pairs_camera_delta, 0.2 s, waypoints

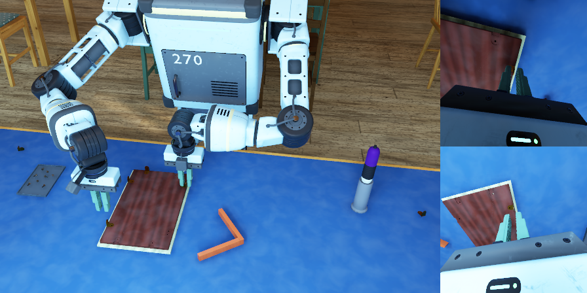R -315 160 1124, 0 81 58, -99 -8 11, 12. L -106 108 1290, 0 81 58, 99 8 -11, 12. Base. Camera 878, 0 -81 -59

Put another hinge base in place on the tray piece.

L: position x=+0 y=-1 z=-1
